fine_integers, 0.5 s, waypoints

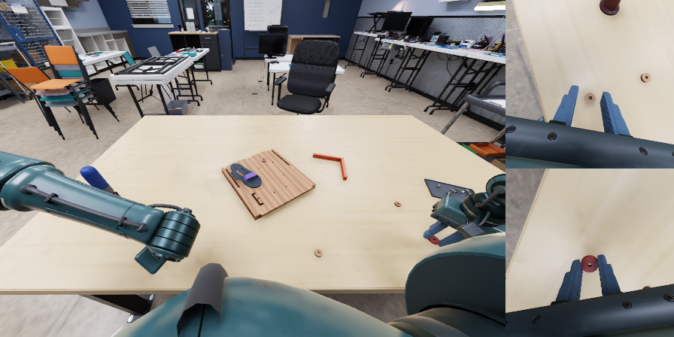R 218 -555 39, 3 2 -100, 84 55 3, 24. L 342 163 64, 38 42 -82, 74 -67 0, 34. Base. Head -12 42. Camera 111 -18 490, 73 -16 -67, -21 -98 0
21818,-55527,3932,14831,27482,455,2389,34182,16266,6393,-25448,-11317,-7957,3386,0,0,0,-2108,7294

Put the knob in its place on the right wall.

26844,-46376,7932,14028,25925,4828,0,34172,16272,6396,-25451,-11316,-7965,3386,29,21,-1,-2108,7294
